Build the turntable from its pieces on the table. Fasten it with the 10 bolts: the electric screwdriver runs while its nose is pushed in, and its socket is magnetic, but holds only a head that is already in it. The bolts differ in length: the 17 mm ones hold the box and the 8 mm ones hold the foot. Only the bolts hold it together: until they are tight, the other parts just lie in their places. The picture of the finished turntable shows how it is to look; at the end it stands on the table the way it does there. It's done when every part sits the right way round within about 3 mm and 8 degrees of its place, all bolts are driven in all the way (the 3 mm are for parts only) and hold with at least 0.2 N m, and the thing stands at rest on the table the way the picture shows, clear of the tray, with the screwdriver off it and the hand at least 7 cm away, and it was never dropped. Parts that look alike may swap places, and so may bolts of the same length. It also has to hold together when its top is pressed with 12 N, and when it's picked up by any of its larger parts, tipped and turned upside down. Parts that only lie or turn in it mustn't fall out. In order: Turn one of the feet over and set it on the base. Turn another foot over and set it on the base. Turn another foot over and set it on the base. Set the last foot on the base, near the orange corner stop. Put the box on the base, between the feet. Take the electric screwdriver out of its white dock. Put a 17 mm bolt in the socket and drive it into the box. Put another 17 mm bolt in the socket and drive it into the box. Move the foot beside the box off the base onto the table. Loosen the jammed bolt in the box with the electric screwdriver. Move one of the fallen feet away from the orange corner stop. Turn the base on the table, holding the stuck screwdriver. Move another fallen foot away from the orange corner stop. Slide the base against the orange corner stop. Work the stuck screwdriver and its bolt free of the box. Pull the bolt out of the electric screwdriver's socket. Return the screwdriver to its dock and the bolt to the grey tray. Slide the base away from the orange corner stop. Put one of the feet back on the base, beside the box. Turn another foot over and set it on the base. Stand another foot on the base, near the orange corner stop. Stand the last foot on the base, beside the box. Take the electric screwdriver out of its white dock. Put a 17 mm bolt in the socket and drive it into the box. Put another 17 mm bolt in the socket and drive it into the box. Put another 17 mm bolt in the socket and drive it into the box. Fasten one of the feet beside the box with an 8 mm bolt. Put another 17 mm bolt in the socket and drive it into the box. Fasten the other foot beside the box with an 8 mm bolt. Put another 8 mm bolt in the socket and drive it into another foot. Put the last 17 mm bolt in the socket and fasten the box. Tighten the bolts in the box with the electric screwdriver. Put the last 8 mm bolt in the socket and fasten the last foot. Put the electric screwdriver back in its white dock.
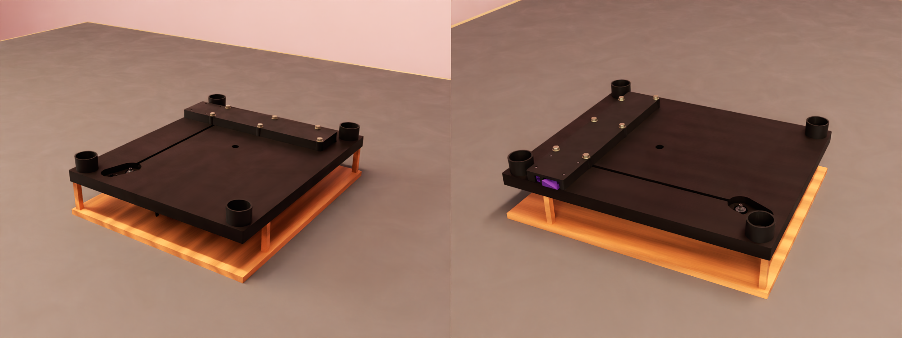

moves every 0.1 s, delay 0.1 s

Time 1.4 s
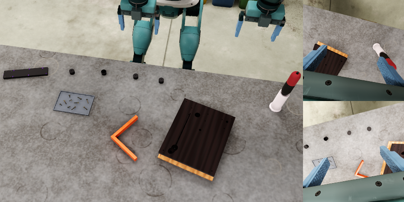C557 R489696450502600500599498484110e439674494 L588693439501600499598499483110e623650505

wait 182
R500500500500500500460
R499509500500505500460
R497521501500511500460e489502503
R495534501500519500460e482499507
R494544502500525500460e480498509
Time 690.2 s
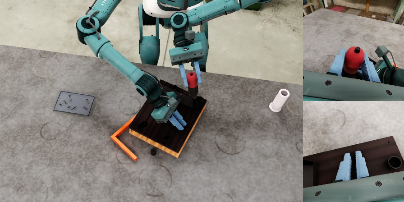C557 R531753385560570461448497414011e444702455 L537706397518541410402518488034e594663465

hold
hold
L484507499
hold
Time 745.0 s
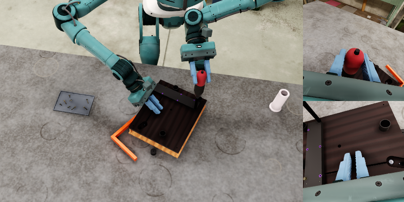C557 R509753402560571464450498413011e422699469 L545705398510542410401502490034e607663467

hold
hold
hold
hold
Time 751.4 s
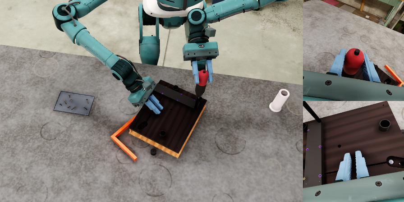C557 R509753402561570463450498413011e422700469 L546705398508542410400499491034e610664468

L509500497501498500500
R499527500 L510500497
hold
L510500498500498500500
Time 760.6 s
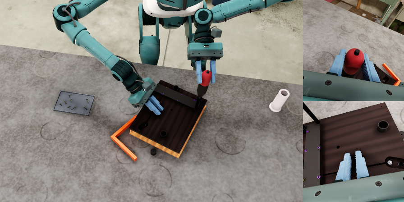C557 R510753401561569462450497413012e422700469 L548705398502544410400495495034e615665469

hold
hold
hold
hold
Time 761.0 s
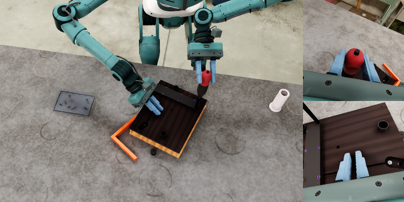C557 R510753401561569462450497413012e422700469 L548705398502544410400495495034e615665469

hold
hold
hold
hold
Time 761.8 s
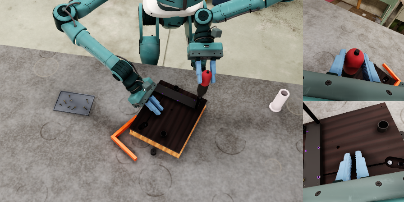C557 R510753401561569462450497413012e422700469 L548705398502544410400495495034e615665469

hold
hold
hold
hold
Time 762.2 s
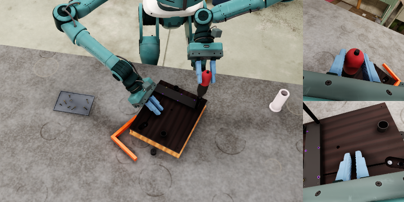C557 R510753401561569462450497413012e422700469 L548705398502544410400495495034e615665469

hold
hold
hold
hold
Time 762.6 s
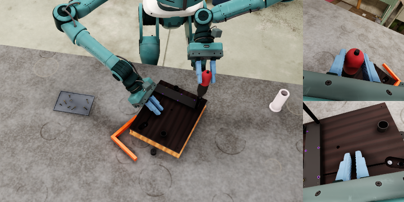C557 R510753401561569462450497413012e422700469 L548705398502544410400495495034e615665469

hold
hold
hold
hold
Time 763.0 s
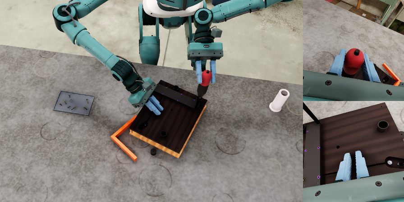C557 R510753401561569462450497413012e422700469 L548705398502544410400495495034e615665469

hold
hold
hold
hold
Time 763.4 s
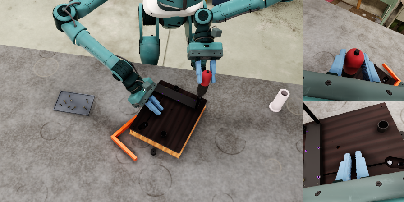C557 R510753401561569462450497413012e422700469 L548705398502544410400495495034e615665469

hold
hold
hold
hold
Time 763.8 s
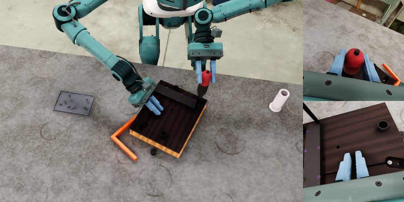C557 R510753401561569462450497413012e422700469 L548705398502544410400495495034e615665469

hold
hold
hold
hold
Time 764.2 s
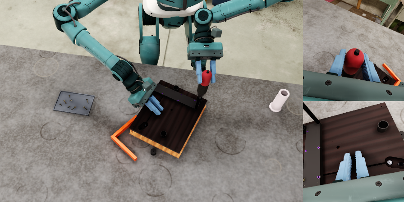C557 R510753401561569462450497413012e422700469 L548705398502544410400495495034e615665469

hold
hold
hold
hold
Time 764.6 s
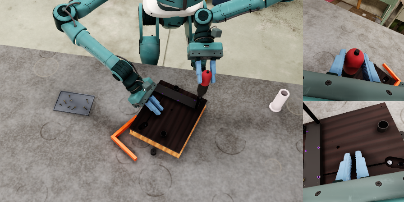C557 R510753401561569462450497413012e422700469 L548705398502544410400495495034e615665469

hold
hold
hold
hold
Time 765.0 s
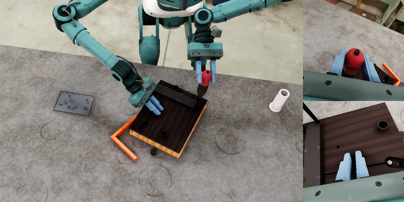C557 R510753401561569462450497413012e422700469 L548705398502544410400495495034e615665469

hold
hold
hold
hold
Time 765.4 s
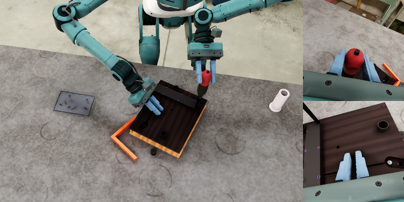C557 R510753401561569462450497413012e422700469 L548705398502544410400495495034e615665469

hold
hold
hold
hold
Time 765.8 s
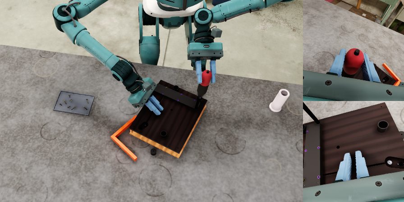C557 R510753401561569462450497413012e422700469 L548705398502544410400495495034e615665469

hold
L514502497
L515502497
L515503497501497500500
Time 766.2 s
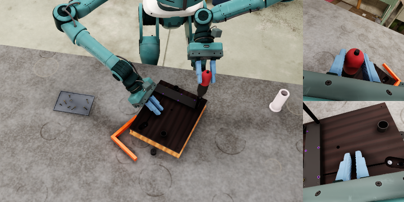C557 R510753401561569462450497413012e422700469 L548705398502544410400495495034e616665469

L515503497
L515504497501497500500
hold
hold
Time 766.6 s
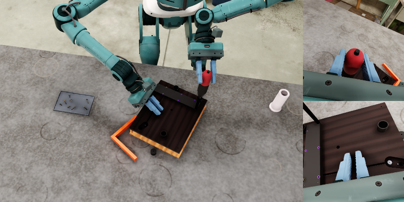C557 R510753401561569462450497414011e422700469 L548705398501544410400494496034e616665469

hold
hold
hold
hold
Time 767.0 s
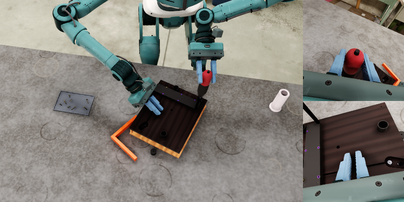C557 R510753401561569462450497414011e422700469 L549705398501544410400494496034e616665469

hold
hold
hold
hold
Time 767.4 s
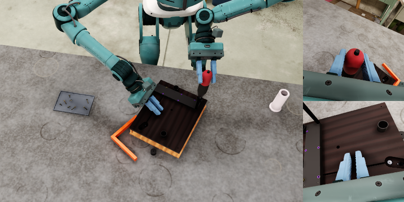C557 R510753401561569462450497414011e422700469 L549705398501544410400494496034e616665469

hold
hold
hold
L515504497
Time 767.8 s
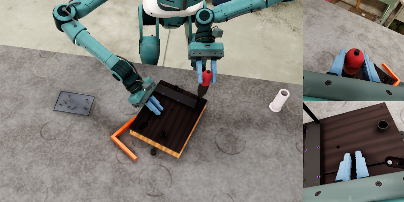C557 R510753401561569462450497414011e422700469 L549705398501544410400494496034e616665469

hold
hold
hold
hold
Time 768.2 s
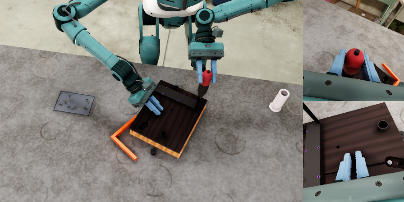C557 R510753401561569462450497414011e422700469 L549705398501543410400494496034e617665469

hold
L515505497502497500500
L516505497
L516506497e506498504
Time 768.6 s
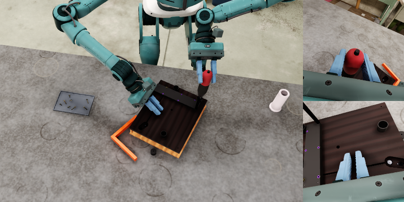C557 R510753401561569462450497413011e422700469 L549705398501543410400494496034e617666470

L516506497
L516506497503497500500
hold
hold
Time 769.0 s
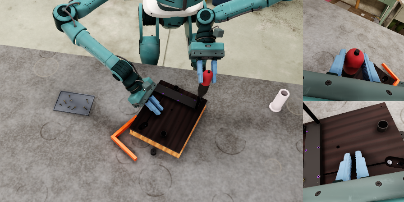C557 R510753401561569462450497413011e422700469 L549705398500544410400493497034e617665470

hold
hold
hold
hold
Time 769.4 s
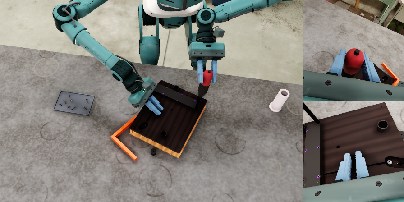C557 R510753401561569462450497413011e422700469 L549705398500543410400493497034e617665470

hold
hold
hold
hold
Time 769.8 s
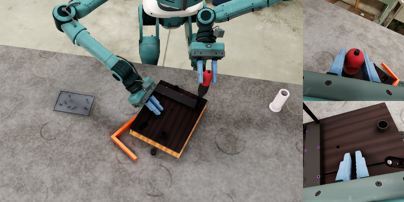C557 R510753401561569462450497414011e422700469 L549705398500544410400493497034e617665470

hold
hold
hold
L516507497502496500500
